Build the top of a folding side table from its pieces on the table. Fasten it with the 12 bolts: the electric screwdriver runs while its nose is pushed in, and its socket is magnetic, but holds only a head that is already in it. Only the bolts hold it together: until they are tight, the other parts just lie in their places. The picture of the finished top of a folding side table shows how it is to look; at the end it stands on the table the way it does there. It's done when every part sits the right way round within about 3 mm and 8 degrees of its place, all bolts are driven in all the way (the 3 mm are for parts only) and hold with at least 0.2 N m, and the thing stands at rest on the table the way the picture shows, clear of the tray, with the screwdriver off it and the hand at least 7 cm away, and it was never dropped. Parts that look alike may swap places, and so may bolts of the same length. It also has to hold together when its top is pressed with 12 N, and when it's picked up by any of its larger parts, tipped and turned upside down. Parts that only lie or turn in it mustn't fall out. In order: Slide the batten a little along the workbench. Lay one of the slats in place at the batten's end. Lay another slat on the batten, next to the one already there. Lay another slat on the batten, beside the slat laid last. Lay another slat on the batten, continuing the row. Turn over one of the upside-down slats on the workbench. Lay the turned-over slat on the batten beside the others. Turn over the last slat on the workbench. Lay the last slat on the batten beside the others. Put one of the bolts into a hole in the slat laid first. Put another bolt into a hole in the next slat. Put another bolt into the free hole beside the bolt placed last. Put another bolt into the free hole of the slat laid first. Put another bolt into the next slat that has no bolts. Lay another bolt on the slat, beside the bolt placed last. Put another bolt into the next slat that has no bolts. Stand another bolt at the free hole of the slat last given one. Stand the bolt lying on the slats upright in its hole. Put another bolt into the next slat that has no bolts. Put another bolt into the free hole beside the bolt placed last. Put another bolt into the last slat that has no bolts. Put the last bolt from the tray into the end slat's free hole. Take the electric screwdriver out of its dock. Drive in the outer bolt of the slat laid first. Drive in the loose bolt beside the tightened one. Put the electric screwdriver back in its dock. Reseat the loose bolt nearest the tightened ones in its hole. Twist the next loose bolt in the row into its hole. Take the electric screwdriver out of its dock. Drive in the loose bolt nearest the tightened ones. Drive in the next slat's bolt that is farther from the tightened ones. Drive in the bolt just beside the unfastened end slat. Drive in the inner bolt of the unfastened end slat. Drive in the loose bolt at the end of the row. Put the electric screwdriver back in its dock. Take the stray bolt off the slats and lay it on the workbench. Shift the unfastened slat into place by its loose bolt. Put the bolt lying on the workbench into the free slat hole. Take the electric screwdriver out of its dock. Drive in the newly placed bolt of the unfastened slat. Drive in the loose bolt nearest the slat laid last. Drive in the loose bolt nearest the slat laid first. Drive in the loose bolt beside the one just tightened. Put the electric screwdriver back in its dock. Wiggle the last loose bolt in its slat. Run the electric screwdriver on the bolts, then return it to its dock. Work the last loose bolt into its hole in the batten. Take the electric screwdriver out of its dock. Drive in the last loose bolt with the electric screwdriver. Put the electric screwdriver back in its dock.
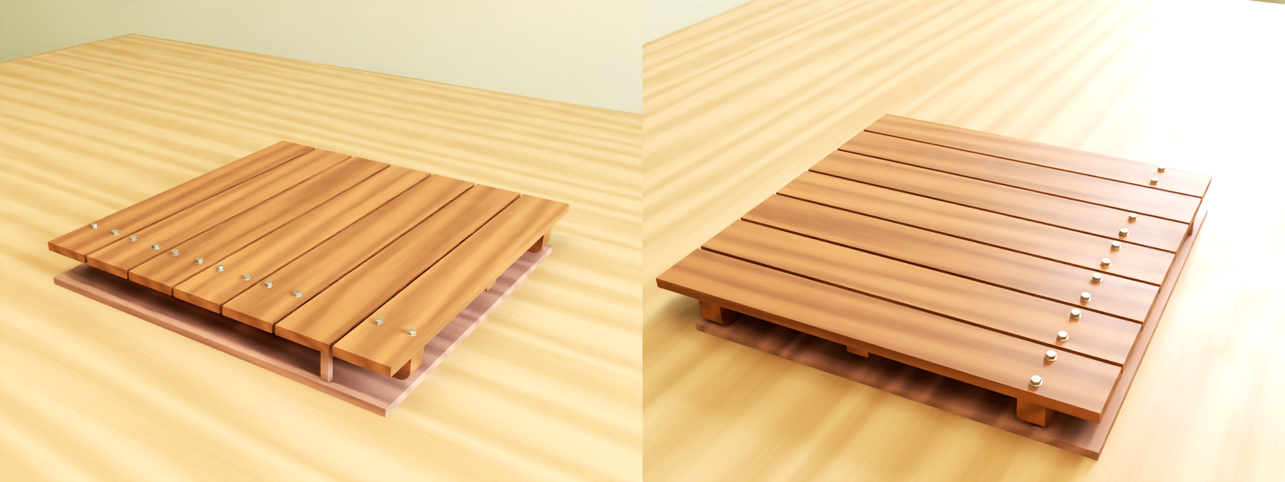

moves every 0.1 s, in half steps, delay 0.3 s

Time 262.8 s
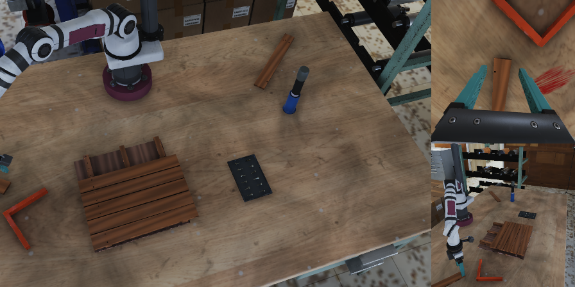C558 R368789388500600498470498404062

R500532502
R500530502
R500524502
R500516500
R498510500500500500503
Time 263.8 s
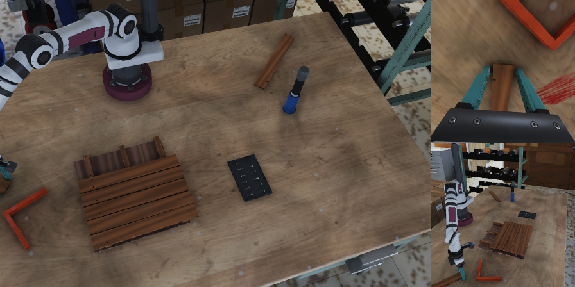C558 R368799389500600498470498405055

hold
R500500500500500500507
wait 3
R500500500500500500494
hold
hold
R500500500500500500494
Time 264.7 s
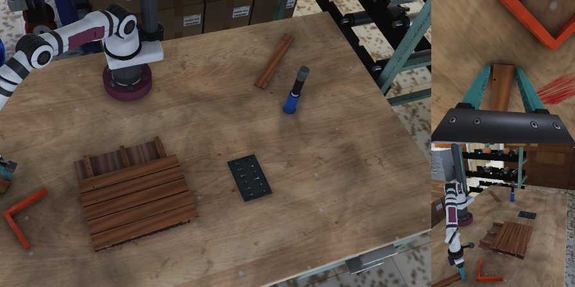C558 R368799389500600498470498405051

hold
R500500500500500500494
hold
hold
hold
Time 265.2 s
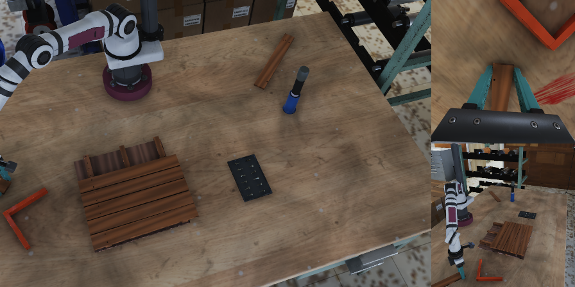C558 R368799389500600498470498405041

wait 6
R500494500500500502507
R500484498503500506500
R500468500507500515500
R500448500508500523500
R500430502512500530500
R500418502515500536500
R500408502513500538500
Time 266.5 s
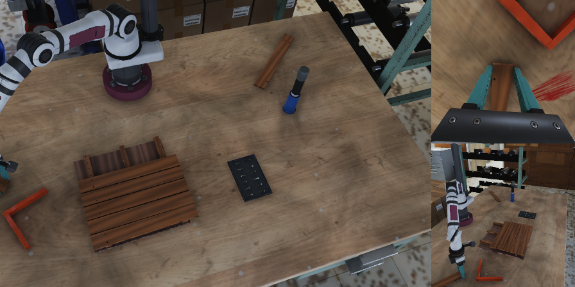C558 R367792389490599501470498405041

R498404500513500538500
R498402500513500538500
R500402498513500538500
R500402498513500536500
R498400500512500534500
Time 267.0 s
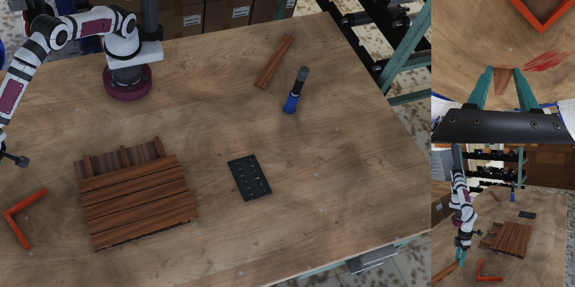C558 R367770389460591511471499404042

R498400500512502530500
R498402500508502523500
R498408500
R496414503499502496500
R501424504495506483500
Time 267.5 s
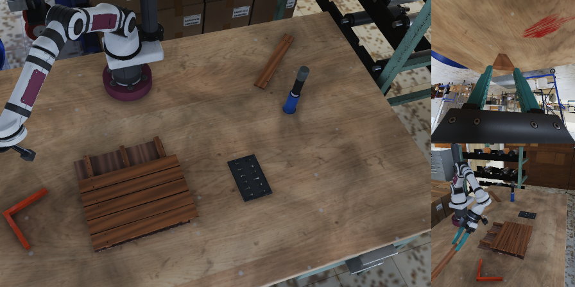C558 R367743389436574519471499404041

R507436505489506472500
R518450507484508466500
R530464511479514465500
R541476515476522466500
R550484517475528464500
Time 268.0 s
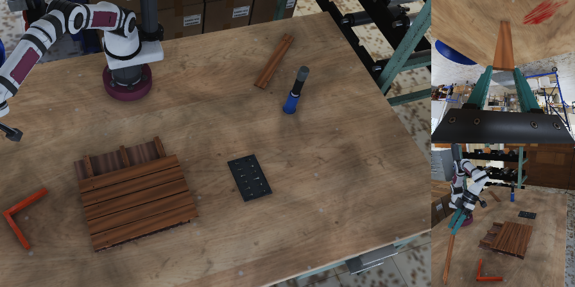C558 R368723390447583516468498405041

R558486518475532462500
R560486520475534462500
R561486522475534462500
R560486520475532462500
R551492521477530465500
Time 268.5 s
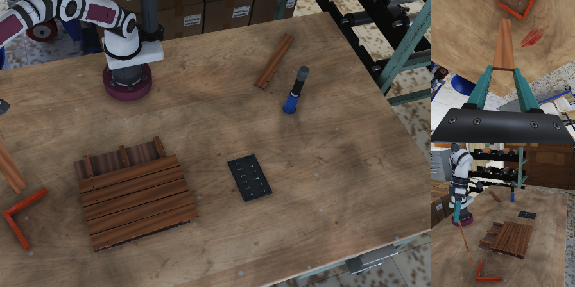C558 R383717395483599502442492419041

R535502526481526471500
R514516534486520478500
R491534542494512487500
R474548547497506492500
R463556551
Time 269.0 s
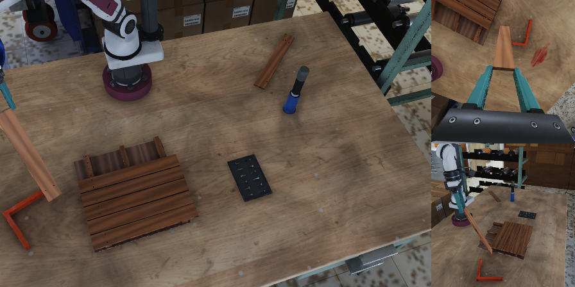C558 R393716400508599485423496436041

R457554556
R456548561
R453546563
R451544566
R453542565
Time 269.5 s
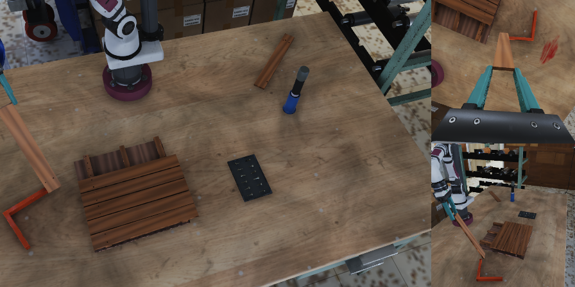C558 R385729414513597481421499439041

R453544565
R453548563
R454552559
R457556556
R459562554
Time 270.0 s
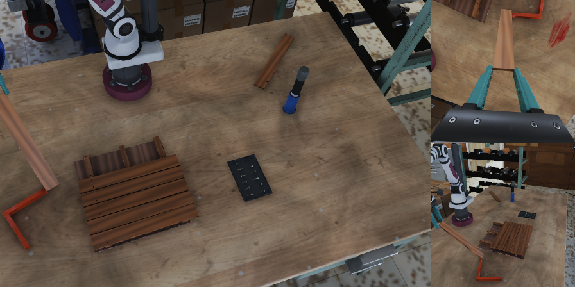C558 R372741431513597481421499439041

R462566550
R464570547
R467574545
R471578540
R473580533
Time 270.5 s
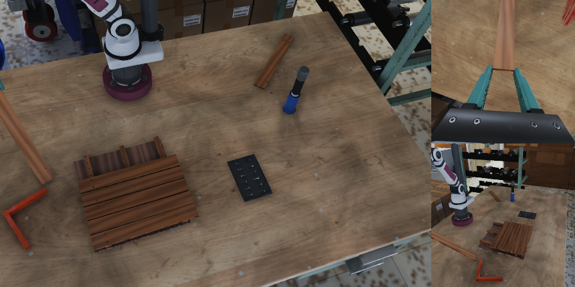C558 R360758446513597481420499439042

R475582529
R480578524
R485574519
R490564512
R493554507
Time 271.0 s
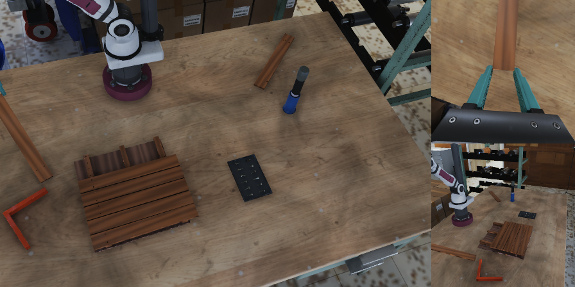C558 R353780455513597481420499439041

R495544505
R497536505
R498526502
R498518502
R500510502
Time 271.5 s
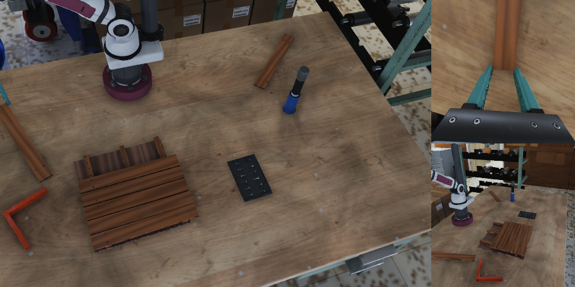C558 R351795458512598482420499439041

hold
R500500500
hold
hold
R500500500500500500517
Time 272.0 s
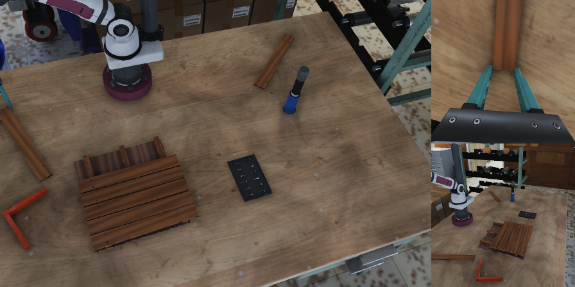C558 R351799459512598482420498440041

hold
hold
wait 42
R500494500
R500488498
R500480498
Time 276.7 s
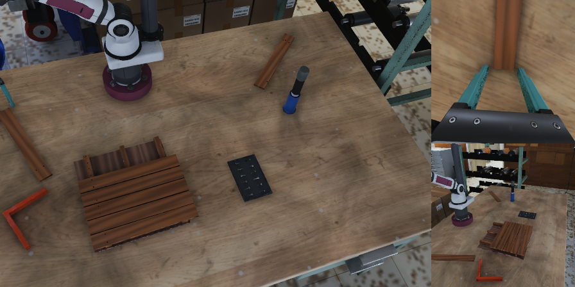C558 R351799459512598482420499440058

R500474498500498500500
R502470498500492502500
R503468495499484504500
R504470489499474504500
R505476485499464506504
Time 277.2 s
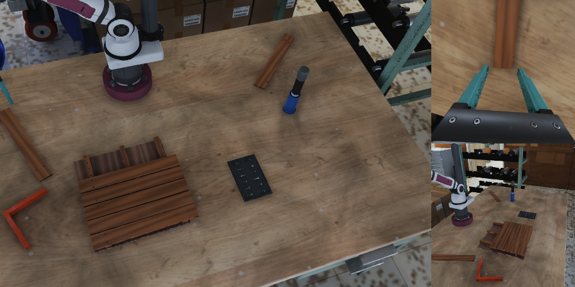C558 R351793458512598482422498437058

R507484481497454509500
R509490480497448509500
R510492478497444509500
R510492476498442511500
R510492476498442511500
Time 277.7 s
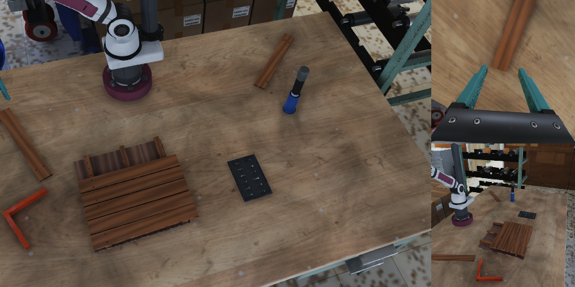C558 R352787454511598484450492414062

R512492477497442509500
R512494477497442509503
R512494477499442508500
R512494477499442508500
R513494479499444506497
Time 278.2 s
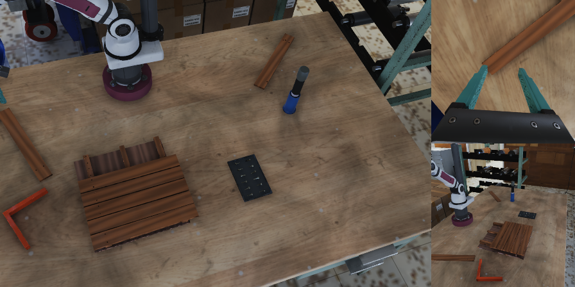C558 R355785447509599488509487401065

R513496479499444506500
R515496479499442506500
R515496479499442506500
R516496479499442506500
R516496479499442504500
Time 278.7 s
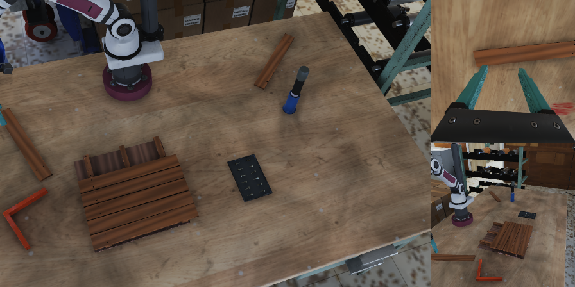C558 R359783441508599492555489418062

R516498479499442504500
R515498481501442504504
R517500481501442504500
R517500481501442504500
R519500482501442504500
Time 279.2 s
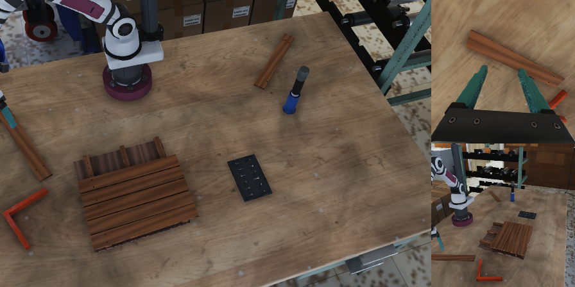C558 R363783435506600495591492460062

R519500482501442504500
R519502482501442504500
R519502482501442504500
R519502482500444502503
R518506485500448502500
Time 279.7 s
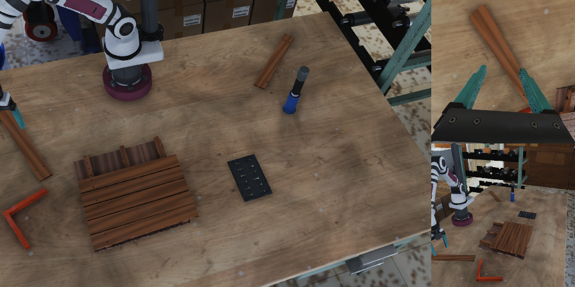C558 R369783430504600499599496514066

R514510487500456502500
R512512490500466500496
R509514494502476500500
R506512497500488500500
R502510498500496500500
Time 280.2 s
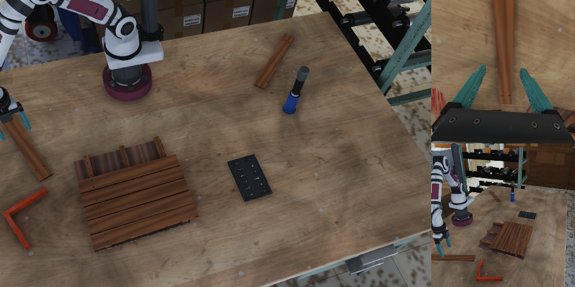C558 R374785427502600501583498555066

R500506500500498500500
hold
hold
hold
hold
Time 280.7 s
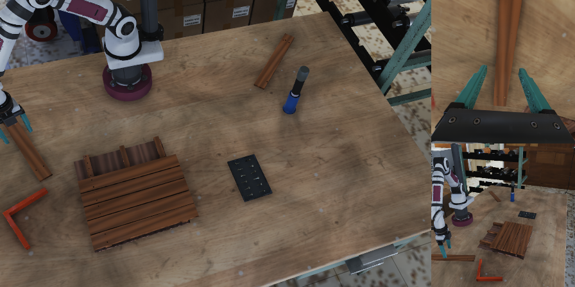C558 R374787426502600501579498561064

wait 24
R500502500500500500495
R500512500
R502524500500500500490
R502534502
R502538502
R500534502
R500526500
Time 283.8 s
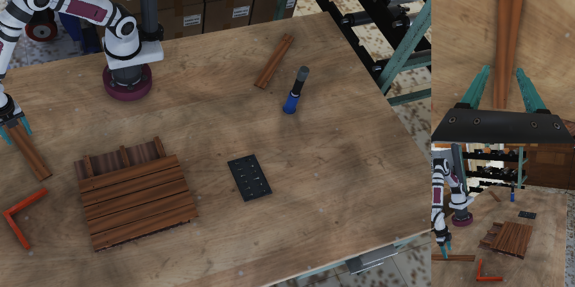C558 R375792427502600501579498561054

R500516500
R500510500500500502503
hold
hold
R500498500498500500496
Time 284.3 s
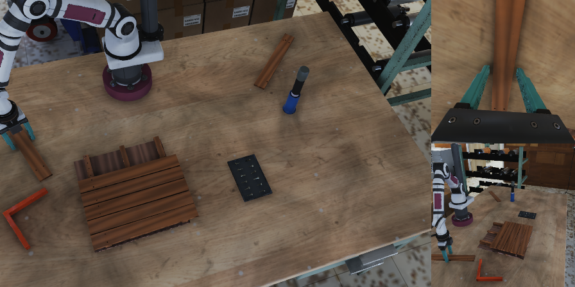C558 R375798427502600502580498561054

hold
hold
hold
hold
hold
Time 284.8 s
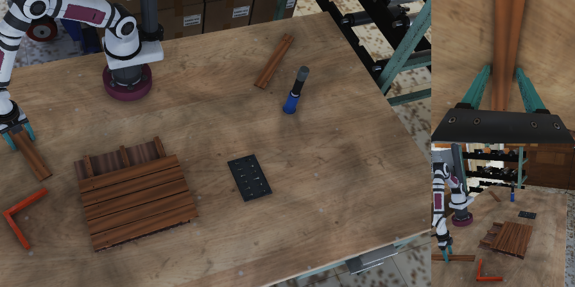C558 R375798427501600501580499561053

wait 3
R500500500500500500493
hold
hold
R500500500500500500493
hold
R500500500500500500493
hold
R500500500500500500493
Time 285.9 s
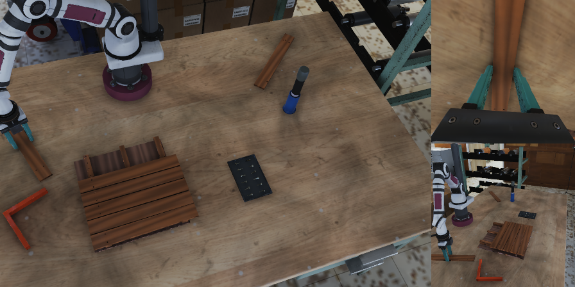C558 R375798427501600501580499561041

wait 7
R498498500
R498494500
R500486500
R500478500
R502468500
R504460497502502500500
R511458492502506500500
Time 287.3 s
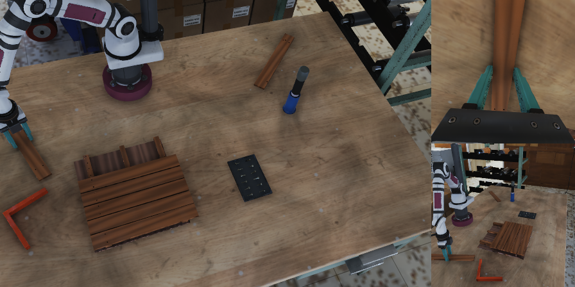C558 R375796427501600501580499561041

R520462484500514498500
R532468476500522498500
R547472467500532500500
R560478463500540500500
R570482461500546498500
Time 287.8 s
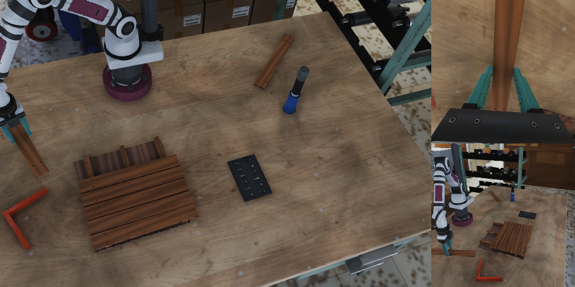C558 R378786424501600501584498554041

R578486459499550496500
R580488461498552498500
R581488467498552498500
R582490473500550498500
R583492475499550496500
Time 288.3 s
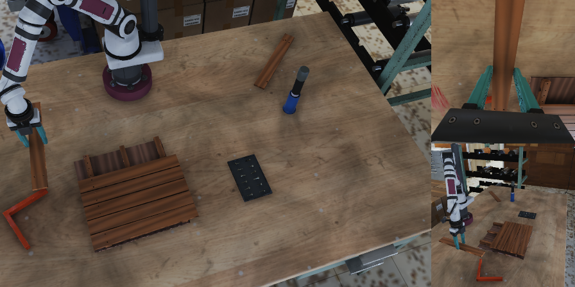C558 R396780414501600501599499516041

R582492479498552498500
R580494483500552498500
R583496489500550498500
R582498493500550498500
R579500498499552496500
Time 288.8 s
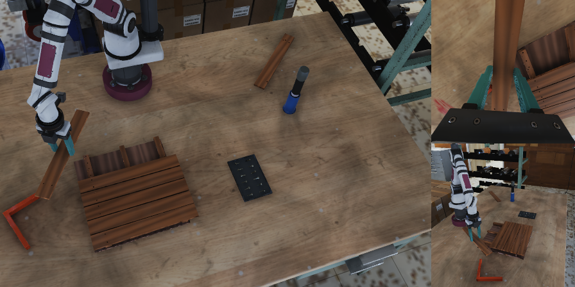C558 R417778408500600500595500468041

R577500500499552496500
R580502506500550498500
R577506508500548498500
R569510510500546498500
R561516511500542498500
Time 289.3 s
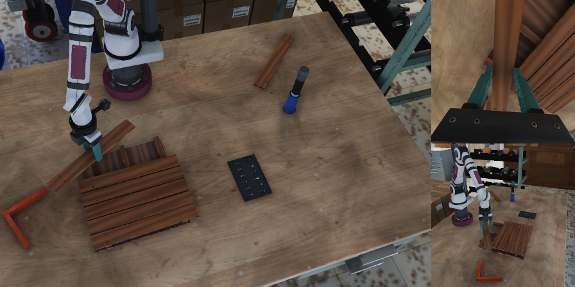C558 R439777408500600500569500428041

R549524511500532498500
R534528508500522498500
R519530505500514498500
R509526503
R504520501
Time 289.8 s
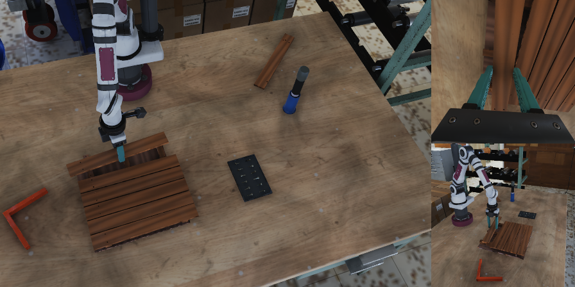C558 R455782411500600499539500408041

R502512502
hold
hold
hold
hold
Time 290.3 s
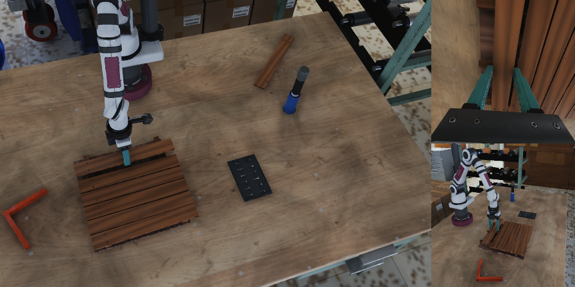C558 R457787412500600499535499406041

hold
R500500498500502500500
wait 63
R500502500
R501506496
R503508493
R505510493498498500500
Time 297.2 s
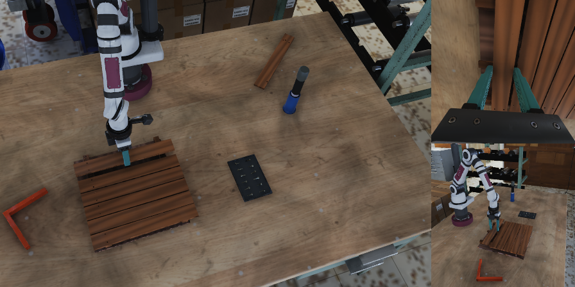C558 R457787411500600499534499406041

R503510493
hold
R500502500
hold
hold
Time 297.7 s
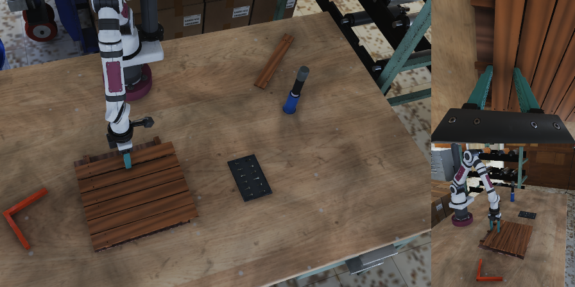C558 R457790410500600499535499406041

hold
hold
hold
hold
R500500498
R500500498500502500500
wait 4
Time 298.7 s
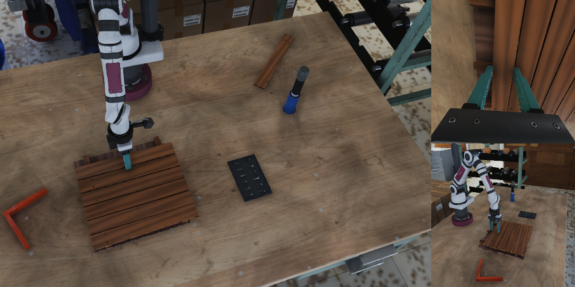C558 R457790410500600499534499406041

hold
hold
hold
hold
R500500500500498500500
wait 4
R500500500500500500515
R500500500500500500509
hold
hold
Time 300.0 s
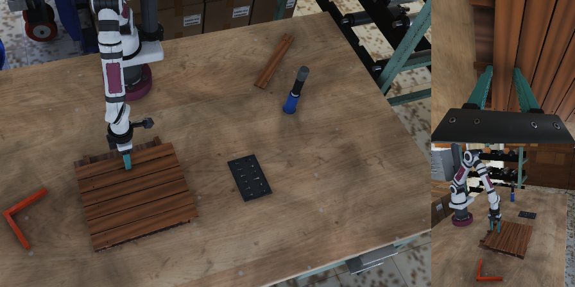C558 R457790410500600499535499406041

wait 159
R500498500
R500492500
R502484500
R502478500
R508474499
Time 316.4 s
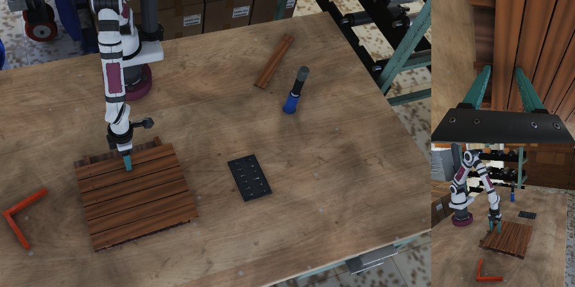C558 R457790410500600499535499406050

R520468496500498500505
R537470493500494500500
R555476490500490500503
R574484491500488498500
R588492492498488498500
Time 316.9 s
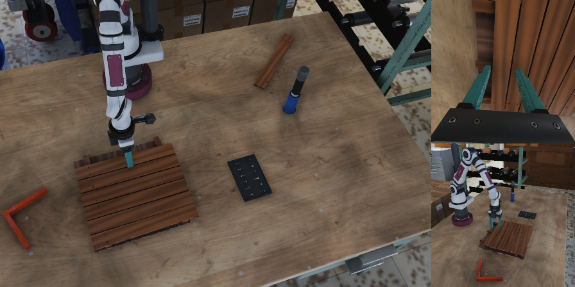C558 R461782409500600498536498407050

R599494496498486498500
R604494503499484496504
R606496511499484496500
R607498517499486496503
R604500526499486496500
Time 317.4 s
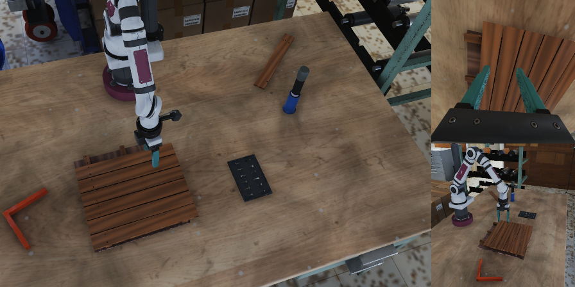C558 R486779408500600497548497412055

R603500532499484496500
R601500539499484496500
R598502545501486496503
R593504552501486496500
R590502557501486496500
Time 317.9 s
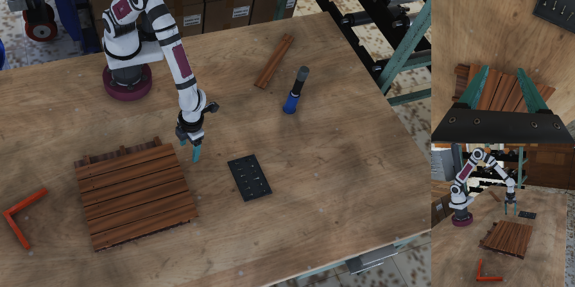C558 R511778415501600496559496419058

R586502562502486498500
R581504567502486498500
R578506573502486498500
R575508578502488498503
R570508581504488497500
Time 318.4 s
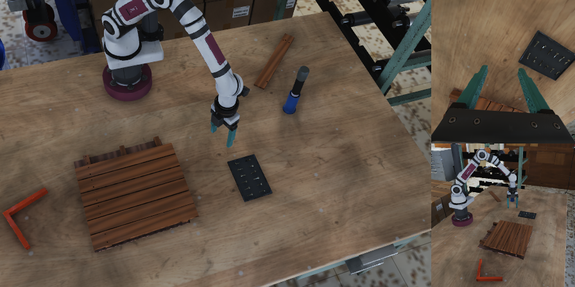C558 R535779430502600497569496427061

R564508584504486497500
R559508589502486498500
R555508592502488500500
R552510594504488499500
R546510595504486499500
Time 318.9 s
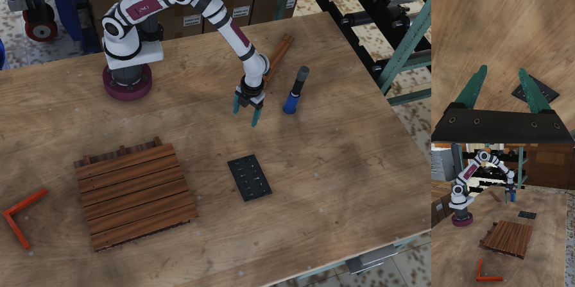C558 R553780452503600498577496436064

R538510599502486500500
R533512602502488500500
R526516597502490500500
R520518586502490500500
R514520569502492500500
